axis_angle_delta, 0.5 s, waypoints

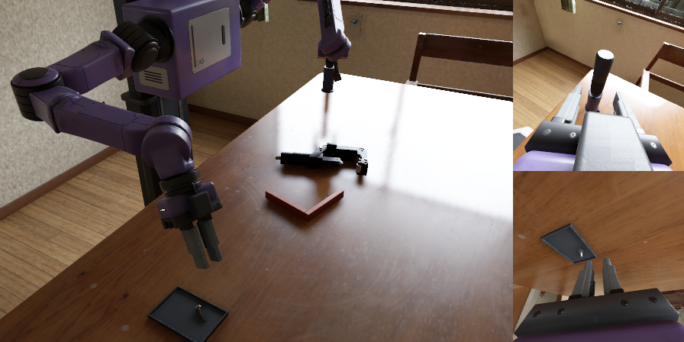R 523 -591 77, 47 -20 -86, 29 95 -7, 19. L 362 371 154, -35 84 -40, 92 39 0, 59. Camera 880 -1028 600, -43 73 -53, 87 50 -1

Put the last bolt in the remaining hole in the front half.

right position: 0.9 -5.2 -3.0; rotation: 0.40 -0.32 -0.86 18.3
left position: 0.0 0.0 0.0; rotation: -0.98 0.16 -0.12 0.1
